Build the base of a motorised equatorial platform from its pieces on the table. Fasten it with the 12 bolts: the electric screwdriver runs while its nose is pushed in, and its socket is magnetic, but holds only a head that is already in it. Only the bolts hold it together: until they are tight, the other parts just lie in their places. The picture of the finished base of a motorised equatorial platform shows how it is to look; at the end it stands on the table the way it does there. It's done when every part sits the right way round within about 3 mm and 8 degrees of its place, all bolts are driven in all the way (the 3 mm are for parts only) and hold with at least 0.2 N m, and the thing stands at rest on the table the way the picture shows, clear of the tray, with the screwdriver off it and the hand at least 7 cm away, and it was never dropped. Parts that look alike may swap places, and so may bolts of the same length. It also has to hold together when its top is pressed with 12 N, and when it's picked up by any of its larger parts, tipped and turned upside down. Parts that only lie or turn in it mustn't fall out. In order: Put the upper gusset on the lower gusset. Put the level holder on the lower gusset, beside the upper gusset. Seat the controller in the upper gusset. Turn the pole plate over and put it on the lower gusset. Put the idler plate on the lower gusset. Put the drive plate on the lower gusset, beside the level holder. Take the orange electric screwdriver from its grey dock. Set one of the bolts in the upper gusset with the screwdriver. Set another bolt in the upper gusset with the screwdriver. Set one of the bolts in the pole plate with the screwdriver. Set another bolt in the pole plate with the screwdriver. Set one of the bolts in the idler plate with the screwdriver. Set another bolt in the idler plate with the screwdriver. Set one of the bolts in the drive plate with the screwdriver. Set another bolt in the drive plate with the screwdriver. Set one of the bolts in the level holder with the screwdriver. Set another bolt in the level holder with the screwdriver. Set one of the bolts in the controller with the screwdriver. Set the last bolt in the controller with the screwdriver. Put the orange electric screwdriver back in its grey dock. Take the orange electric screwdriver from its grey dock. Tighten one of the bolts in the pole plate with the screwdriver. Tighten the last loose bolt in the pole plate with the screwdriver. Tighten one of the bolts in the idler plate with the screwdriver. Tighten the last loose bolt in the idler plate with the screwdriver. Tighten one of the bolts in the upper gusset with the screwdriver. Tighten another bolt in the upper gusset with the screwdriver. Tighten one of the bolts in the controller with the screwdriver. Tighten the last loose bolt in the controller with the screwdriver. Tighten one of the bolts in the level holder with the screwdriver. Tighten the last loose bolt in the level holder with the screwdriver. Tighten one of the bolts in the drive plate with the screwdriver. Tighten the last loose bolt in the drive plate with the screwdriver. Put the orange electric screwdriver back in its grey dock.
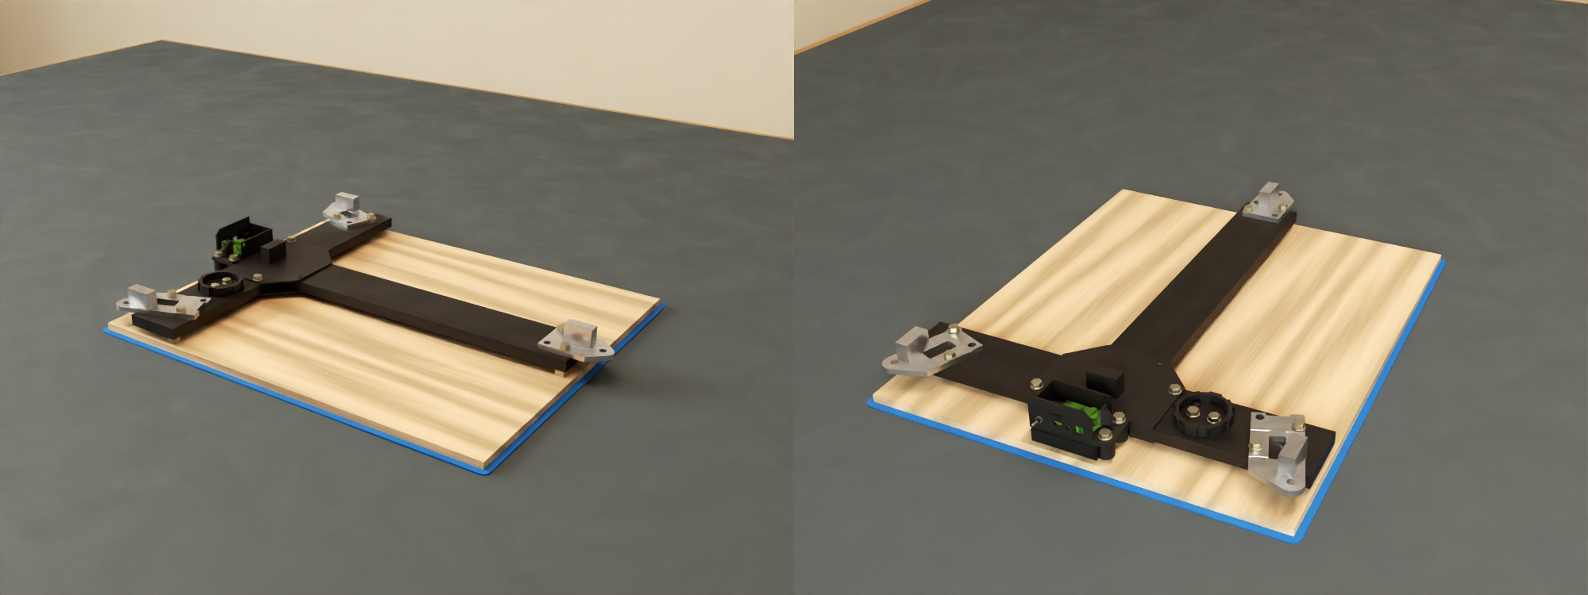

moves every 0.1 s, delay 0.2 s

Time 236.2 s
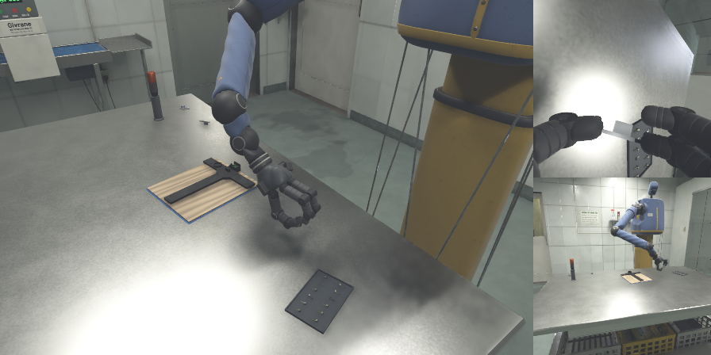C533 R524647427561566455542426448037t500470658i515528660m485530660e486544564

R503511493521523462500
R503516493521519463500
R502520494519516466500
R502520495517513471500
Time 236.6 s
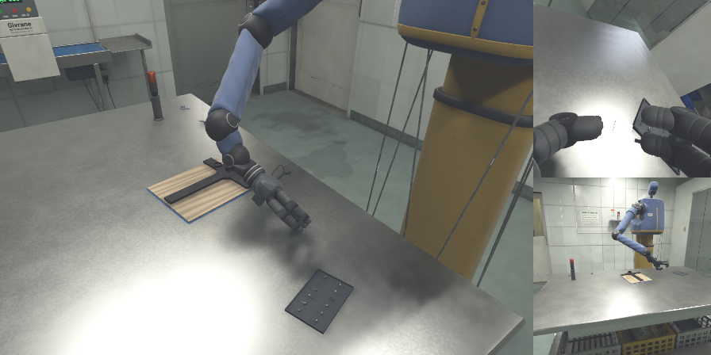C533 R525649424571543445476442422037t500470658i515528660m485530660e495556564

R502516496512508479500t500501500
R501510497507504488500
R502504499503502495500
Rt500502500
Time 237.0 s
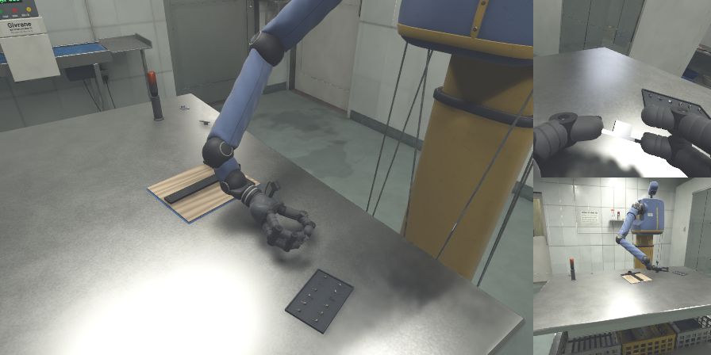C533 R525657421576525440443480420037t500470658i515528660m485530660e503568555

R502499500
hold
Rm500497499
hold
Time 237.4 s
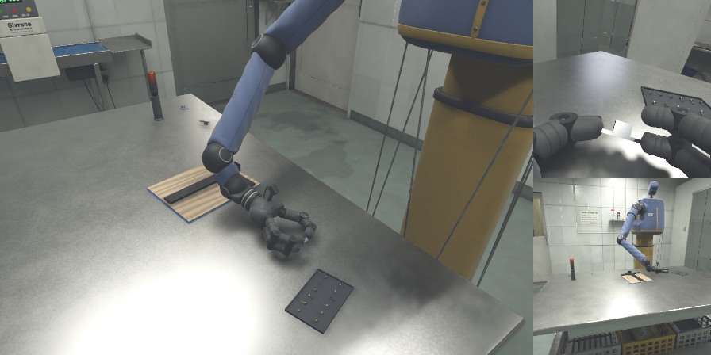C533 R526658421576523439441485421036t500470659i515528660m485530660e504569554

R501499500
R501501500
R501502500
R501502501
R500501501
R500501500
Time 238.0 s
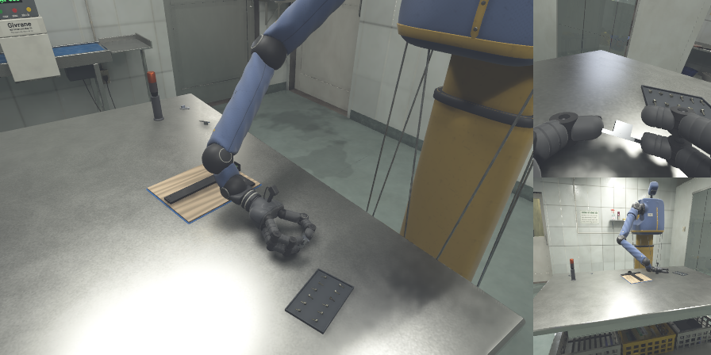C533 R525659421576523439441485421036t500470659i515528660m485530660e504569553

R500501500
R501501500
R501501500
R501499500
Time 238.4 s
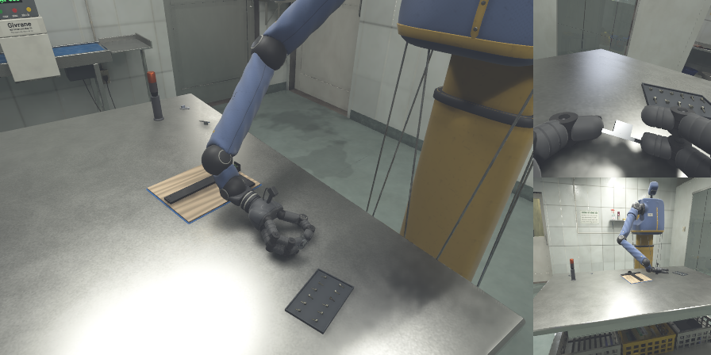C533 R525660421576523439441485421036t500470659i515528660m485530660e504569552

hold
hold
hold
hold
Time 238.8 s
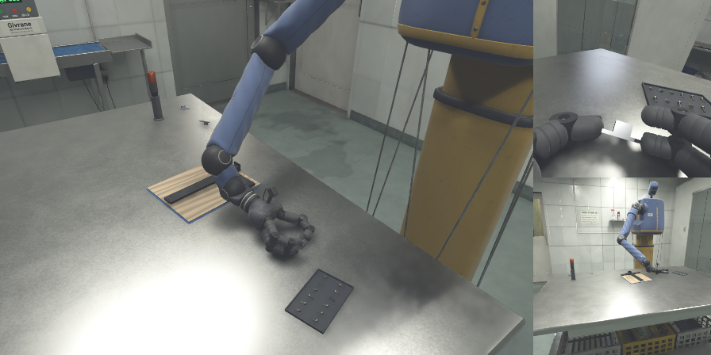C533 R525660421576523439441485421036t500470659i515528660m485530660e504569552

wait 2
Rm500498500
R501498500t500501500m500499500
R501497500t500499500m500501500
Rt500498500i500502500m500502500
Rt500496500i500504500m500503500
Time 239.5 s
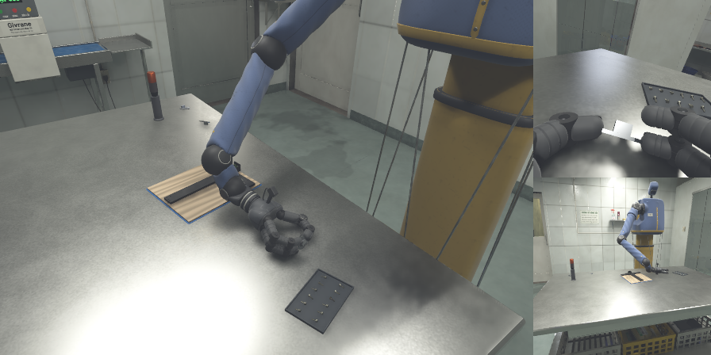C533 R525660421576523439441485421037t500470659i515528660m485530660e504569552

Rt500495500i500505500m500504501
Ri500505500m500502500
hold
hold
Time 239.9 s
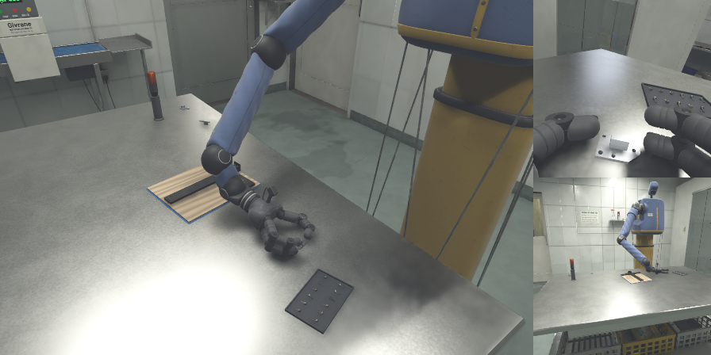C533 R525660421576523439441485421045t500465659i515532660m485534661e504569553

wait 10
R502497500
R502495500
R501491500500500501500
R501486500499499502500
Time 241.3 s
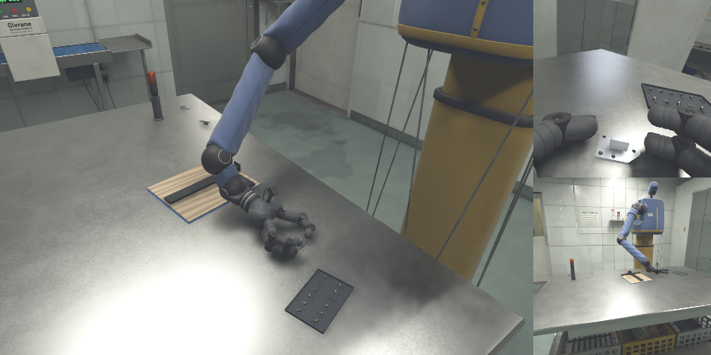C533 R525659421576523439441485421047t500464659i515534660m485534660e504569553

R501483500498498506500t500497505i500508511m500508511
R501482500496496512500t500489515i500510516m500511516
R501482500494494518500t500486516i500509513
R500485500492491524500m500505506
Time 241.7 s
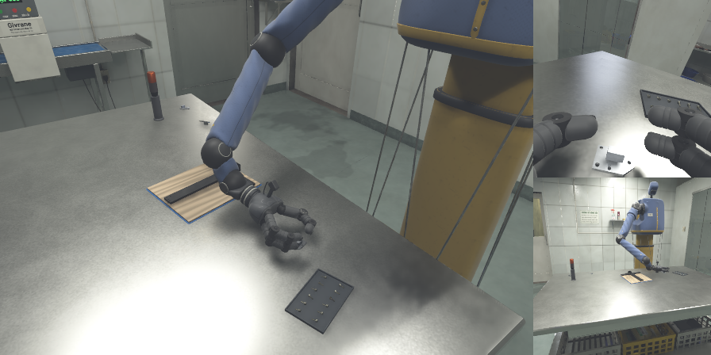C533 R525655421575526440443481420050t500463660i515536663m485536663e503567557

R500488500491488528500i500506504m500506503
R501491500491487529500t500498501m500505502
R501492499492485530500t500500499
R502493500493483529500t500499500
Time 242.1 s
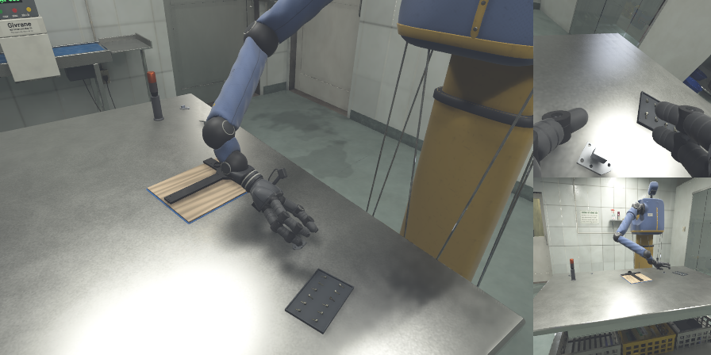C533 R525649422571544445464456418075t500449677i515547676m485547677e497559562

R502493499494481528500
R502494499495480527500e481477486
R501495499496479526500
R501495499497477526500
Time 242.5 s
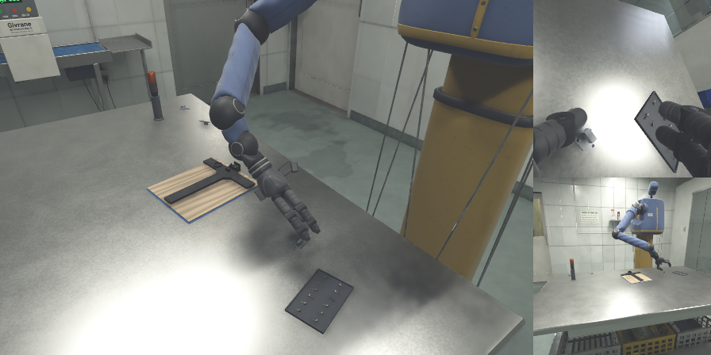C533 R525647422557570457515439422080t500448677i515551678m485550678e487547560

R502495499499476525500
R501496499500475524500
R501496499501474522500
R503496499503473521500
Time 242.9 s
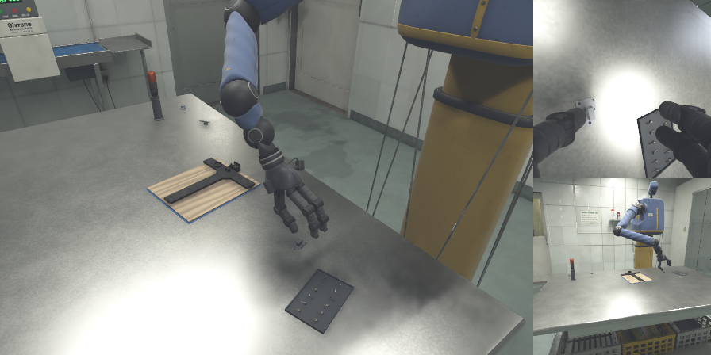C533 R524646422539587470562451439080t500448677i515551678m485550678e481540550

R502496499505473520500e489481453
R502496498506472519500
R502497498507473517500
R503497499508476514500e497484451
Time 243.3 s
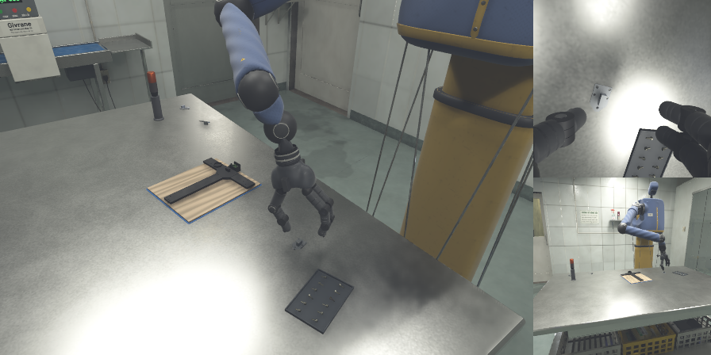C533 R524646422522596484590473465080t500448677i515551678m485550678e477534537

R503497499507481512500e496478454
R502498499505487508500e497479464
R502498500503493504500
R501499501502498502500
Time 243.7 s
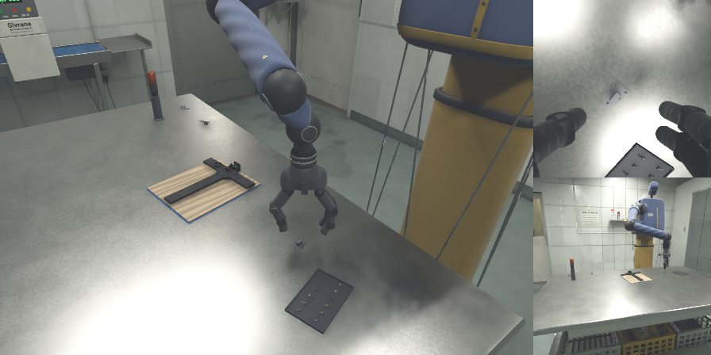C533 R524645422502600498600498502080t500448677i515551678m485550678e475524514

R502499501e500497495
hold
hold
hold
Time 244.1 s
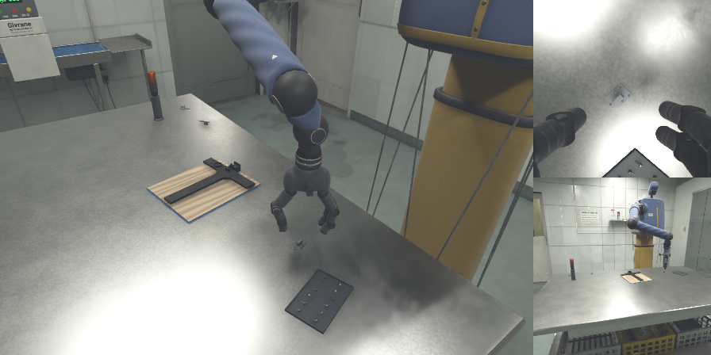C533 R524645423500600500600500505080t500448677i515551678m485550678e475522511

R501499499
hold
hold
hold
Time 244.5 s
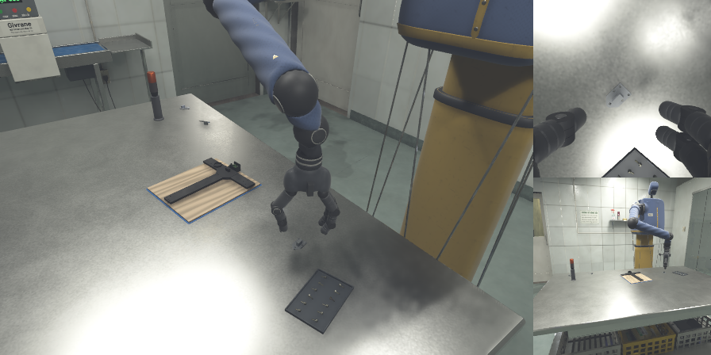C533 R524645422500600501600500505080t500448677i515551678m485550678e475522510

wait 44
Rt500504500i500496500m500496500
R501501501500504500500t500510491i500488488m500488488
R500503501500510500500t500512487m500488487
R498507501500520500500t500512484i500488484m500488484
R497510501500529500500t500510489i500489491m500489491
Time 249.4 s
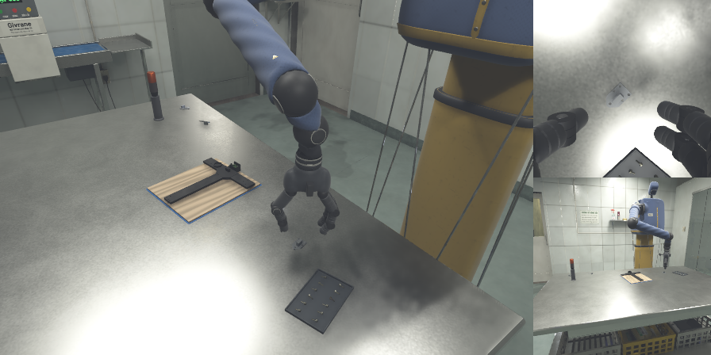C533 R523646423500600501600500501064t500455672i515542672m485541672e475523511

R497513501500535500500t500507494m500496495
R497514500499539500500t500504498i500497498m500497499
R497515501499541500500t500503500i500498499m500497500e507518512
R497515501499540500500t500500503m500499500
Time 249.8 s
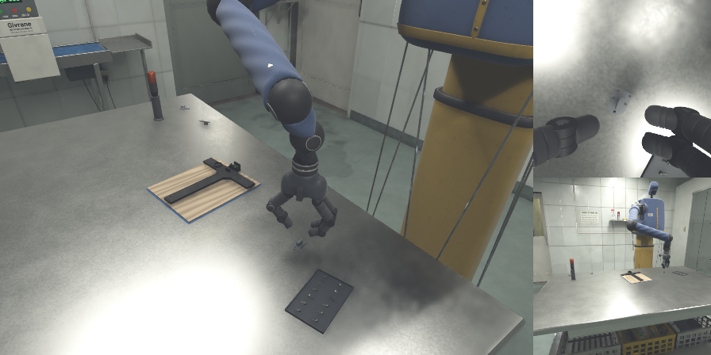C533 R522650423501600501593500463041t500467659i515531661m485531660e477529514

R498514501500537501500t500496505i500495499m500496499
R499512501500532501500t500502499i500499500m500499500
R500508500499522501500
R501504500499514500500
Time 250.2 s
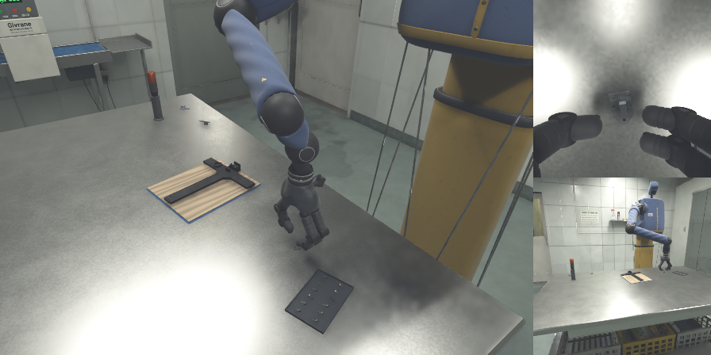C533 R520657423501600500555499416038t500468661i515528660m485529660e480537518

R502502500500507500500t500501499
hold
hold
R501498500
